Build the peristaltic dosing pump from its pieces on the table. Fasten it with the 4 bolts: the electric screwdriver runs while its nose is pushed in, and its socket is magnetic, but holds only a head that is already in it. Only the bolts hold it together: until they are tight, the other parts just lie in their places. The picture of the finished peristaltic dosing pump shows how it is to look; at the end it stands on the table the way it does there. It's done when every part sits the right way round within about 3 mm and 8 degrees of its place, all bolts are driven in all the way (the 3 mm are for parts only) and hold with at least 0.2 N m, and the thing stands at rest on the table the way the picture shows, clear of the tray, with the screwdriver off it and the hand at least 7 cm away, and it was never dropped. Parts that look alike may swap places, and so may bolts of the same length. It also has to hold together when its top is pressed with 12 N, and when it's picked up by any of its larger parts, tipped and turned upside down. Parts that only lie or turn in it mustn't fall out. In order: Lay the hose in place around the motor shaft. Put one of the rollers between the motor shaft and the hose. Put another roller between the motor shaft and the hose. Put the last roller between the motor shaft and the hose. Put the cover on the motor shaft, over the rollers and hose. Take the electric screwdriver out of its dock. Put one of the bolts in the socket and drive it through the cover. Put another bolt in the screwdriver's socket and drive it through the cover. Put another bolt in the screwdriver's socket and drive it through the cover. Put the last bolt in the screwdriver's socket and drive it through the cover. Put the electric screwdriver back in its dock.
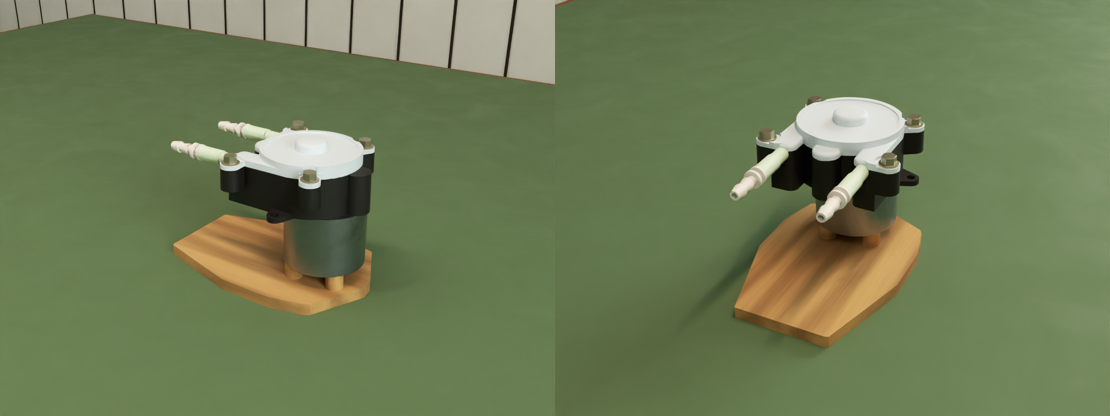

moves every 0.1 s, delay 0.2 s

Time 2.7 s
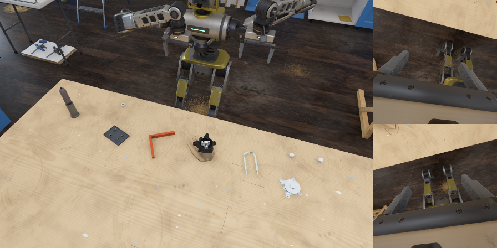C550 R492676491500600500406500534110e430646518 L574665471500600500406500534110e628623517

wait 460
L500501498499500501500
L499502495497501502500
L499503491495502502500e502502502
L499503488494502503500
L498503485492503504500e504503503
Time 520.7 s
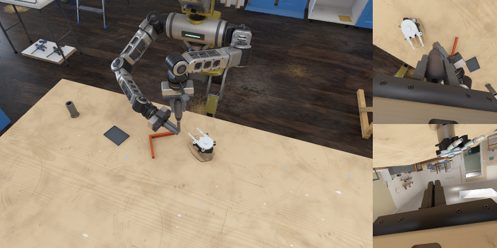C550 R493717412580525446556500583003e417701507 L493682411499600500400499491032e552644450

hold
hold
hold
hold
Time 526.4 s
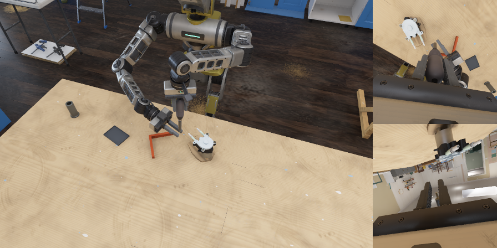C550 R495720413579526444560490580016e417701507 L497681410496600504401496491032e556644449

R523488510521513487500 L534527489508500506500
R522490511521512487500 L530524492506500505500
R522490512522513486500e516425474 L520521496504500503500
R522490513523515485500 L510519499
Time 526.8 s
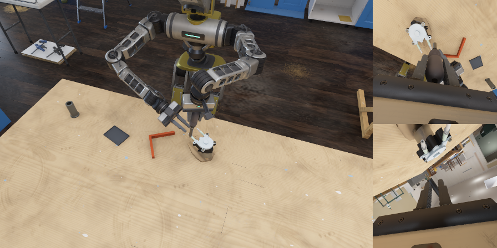C550 R505716417574530439567456560016e415677498 L511692406488598514401489490032e569653446

R521491513523516485500 L502512501
R522489512522516485500 L500504500
R524489512521517484500
R525489512521517484500
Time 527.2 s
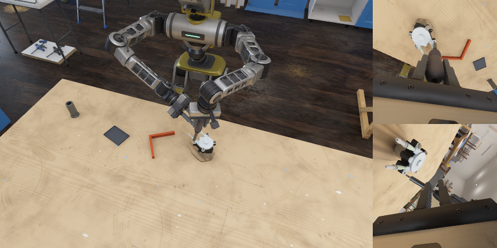C550 R513712422567534434565430529016e422659493 L514698405487598516401488490032e572656446

R524490511521517483500
R523490510520518482500
R521492508519518482500
R518494506518518482500
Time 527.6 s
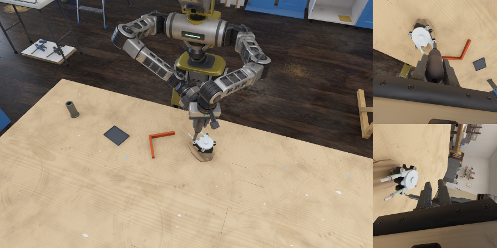C550 R524707427558540429544411485016e435647489 L514698405487598516401488490032e572656446

R513498502517518481500e512506494
R508502498517519481500
R504506494516519481500
R501509491515519480500
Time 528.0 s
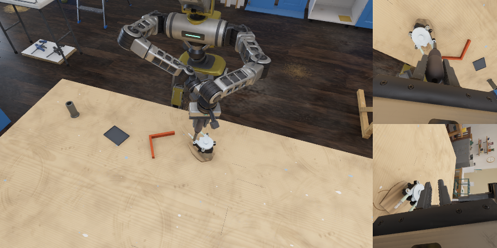C550 R530706428549544425510412454016e441649486 L514697405487598516401488490032e572655446

R498511488514520480500
R496512487514520480500
R496513487513520480500
R495513487512521480500
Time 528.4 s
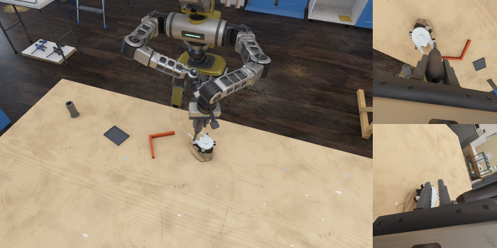C550 R530710423540548422469427439016e442661484 L514698405487598516401488490032e572655446

R496513487511521480500e506527499
R496512485511521479500
R496512485510521479500
R495512487509521479500
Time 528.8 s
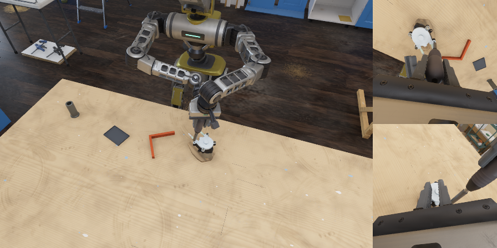C550 R528715418532551420436449442016e443670483 L514698405487598516401488490032e572656446

R495512487508522479500e511524502
R496513486508522479495
R497513488506519481500
R497513491504516485489
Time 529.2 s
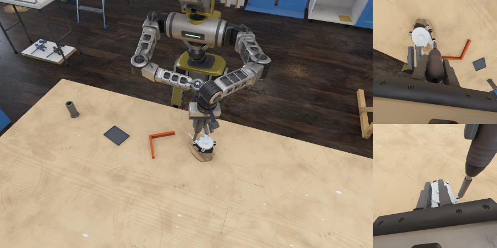C550 R526721411521554418407485466011e449684484 L514697405487598516401488490032e572655446

R498512495502510491500
R500510498
R500506500
hold
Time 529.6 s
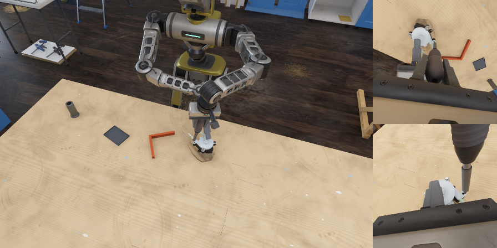C550 R525726409516554418402500481000e452690486 L514698405487598516401488490032e572656446

hold
hold
R500500500
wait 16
R499502501 L500500500
R497505501 L500501501
R497506500 L500502501
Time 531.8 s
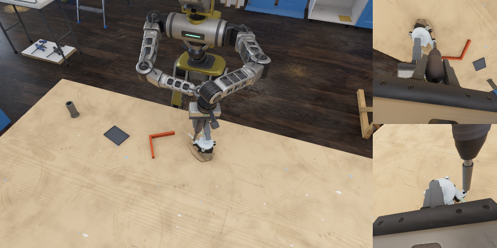C550 R525727409516554417402500481000e452691486 L514698405487598516401488490032e572656446

R499505500 L500501501
R500504500 L500501501
R500503500 L500501502
R500503500 L501501501
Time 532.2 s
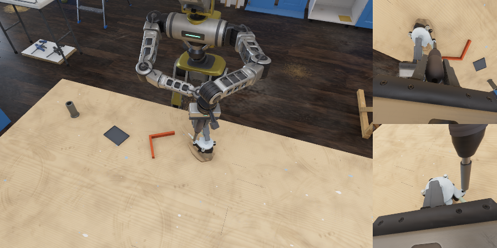C550 R525729409516554417402500481000e452692486 L514698405487598516401488489032e572656446

R500505501 L502501499
R500506501 L502501497
R500507501
L499501500499500500500
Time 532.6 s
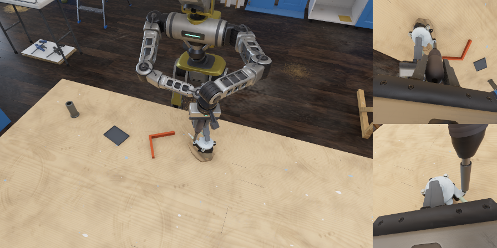C550 R525730409516553417402500481000e452692487 L514699406487598516401488490032e573656446

R499508500 L498501502498500499500
L497501503497500497500
L495501505496500496500
L493502507495500495500
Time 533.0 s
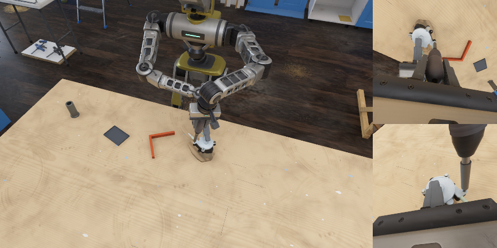C550 R525730409516553417402500481000e452693487 L514699406487598514401489490032e573656446

L492502508494500495500
R498508500 L493500507495500496500
L494500507496500496500
L496500504
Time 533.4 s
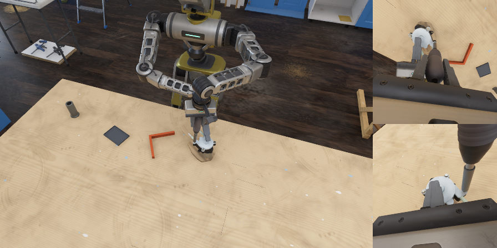C550 R525730409517553417402500480000e452693487 L511700409495600506401495490032e573655446

L498499502
L499499501501500501500
hold
hold
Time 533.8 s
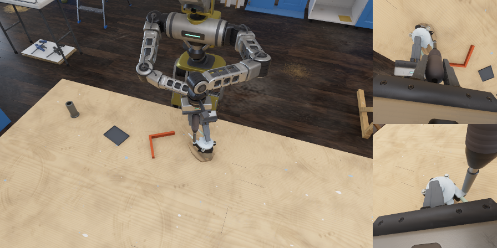C550 R525730409517552417402500480000e452693487 L510700410499600501400499490032e572654446

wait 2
L499500500
L499502500
L499504500e500498500
L499504500
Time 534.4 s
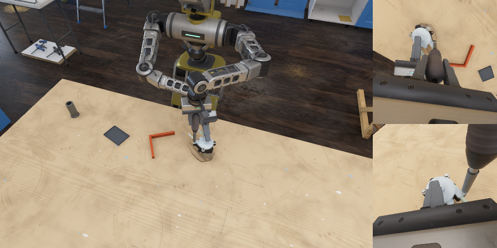C550 R525730409517552417402500480000e452693487 L510700410499600501400499490032e572654446

L499505500
L499506500
L499506500
hold
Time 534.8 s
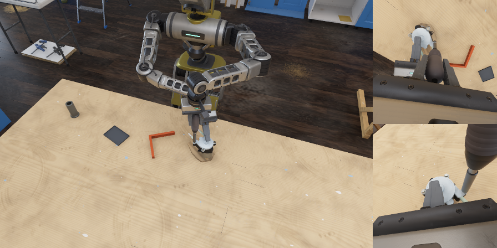C550 R525730409516552416402500481000e452693487 L510701410499600501400499490032e572653446

L499506500
hold
L499506500501501501500
hold
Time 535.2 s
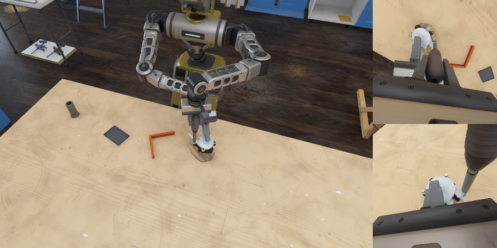C550 R525730409516552416402500481000e452693487 L510701410499600501401499490032e572653446

hold
L499505501
hold
hold
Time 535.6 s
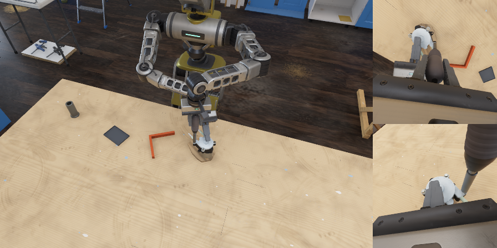C550 R525730409516552416402500481000e452693487 L510702410500600500400500490032e572653446

L500506500
hold
hold
hold
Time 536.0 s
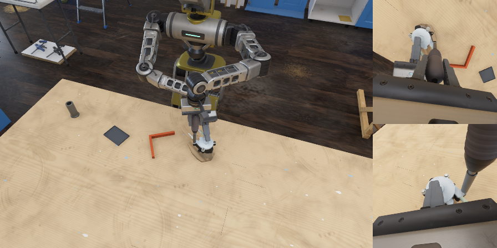C550 R525730409516552416402500481000e452693487 L510702411500600500400500490032e572653446

L499506500
hold
L499506500
hold
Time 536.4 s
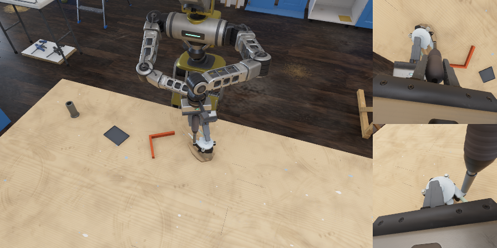C550 R525730409516553416402500481000e452693487 L510702410499600500400499490032e572653446

L499507500
hold
hold
L499506500
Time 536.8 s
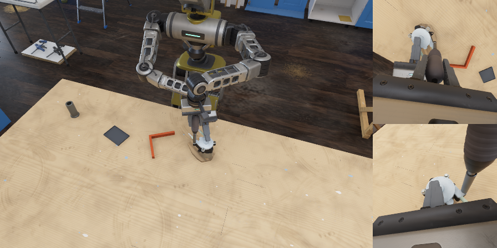C550 R525730409516553416402500481000e452693487 L510702410500600500400500490032e572654446

hold
hold
hold
hold
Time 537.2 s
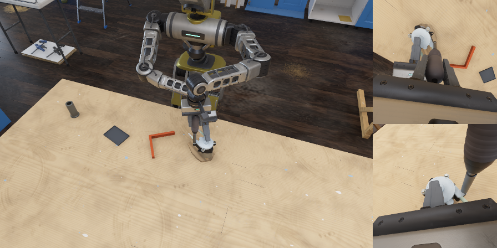C550 R525730409516553416402500481000e452693487 L510702410500600500400500490032e572654446

L500506500
hold
hold
hold
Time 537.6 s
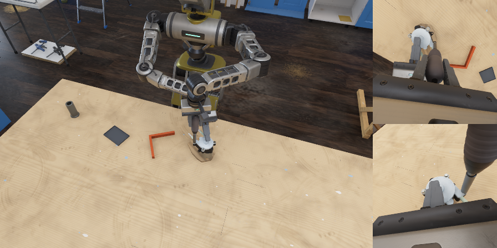C550 R525730409516553417402500481000e452693487 L510703410499600500400499490032e572654446

hold
hold
hold
hold
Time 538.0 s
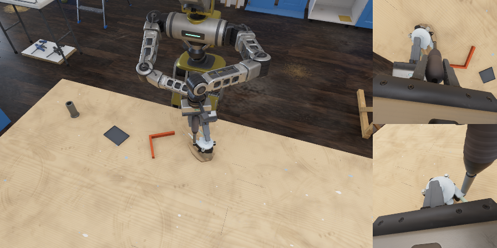C550 R525730409516553417402500481000e452693487 L510703410499600500400499490032e572654446

hold
hold
hold
hold
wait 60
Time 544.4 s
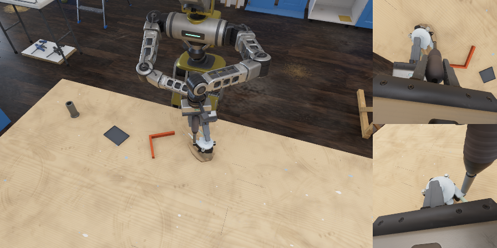C550 R525730409516553417402500481000e452693487 L510703410499600500400499490032e572654446

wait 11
L499504500
L499502500
L499497500
L499490500
